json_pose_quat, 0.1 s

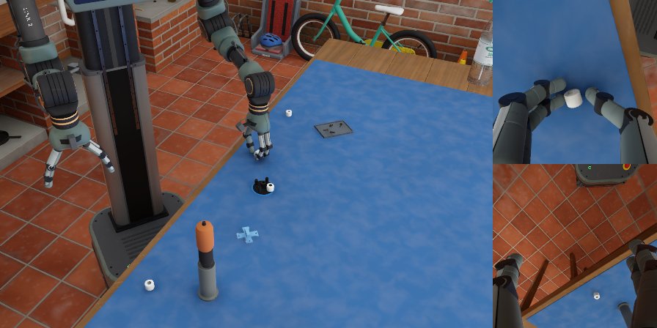R 417 -230 184, 0 0 -100, 0 100 0, 126, tips 0 -75 146, 12 74 147, -12 74 147. L 341 310 19, 5 -5 -100, -98 -17 -4, 24, tips 0 22 146, 12 -19 147, -12 -19 147. Base. Camera 1409 -303 924, -70 38 -61, 47 88 1
{"right": {"position": [0.417, -0.230, 0.184], "rotation": [0.000, 0.001, -1.000, -0.001], "gripper": 0.126, "thumb": [0.000, -0.075, 0.146], "index": [0.012, 0.074, 0.147], "middle": [-0.012, 0.074, 0.147]}, "left": {"position": [0.341, 0.310, 0.019], "rotation": [0.005, 0.766, -0.642, 0.037], "gripper": 0.024, "thumb": [0.000, 0.022, 0.146], "index": [0.012, -0.019, 0.147], "middle": [-0.012, -0.019, 0.147]}, "base": [0.000, 0.000, 0.000]}

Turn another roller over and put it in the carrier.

{"right": {"position": [0.418, -0.229, 0.184], "rotation": [0.001, 0.001, -1.000, -0.001]}, "left": {"position": [0.342, 0.311, 0.016], "rotation": [0.004, 0.764, -0.644, 0.039], "gripper": 0.013, "thumb": [0.000, 0.012, 0.142], "index": [0.012, -0.013, 0.144], "middle": [-0.012, -0.013, 0.144]}}
